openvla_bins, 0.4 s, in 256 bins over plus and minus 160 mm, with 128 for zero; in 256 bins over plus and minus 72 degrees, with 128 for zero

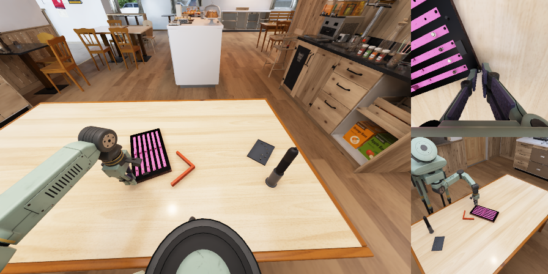R -312 179 574, 0 71 71, 2 71 -71, 10. Base. Head -2 45. Camera 570, 0 -71 -71

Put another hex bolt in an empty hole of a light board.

128 127 127 128 129 126 32 128 128 128 128 128
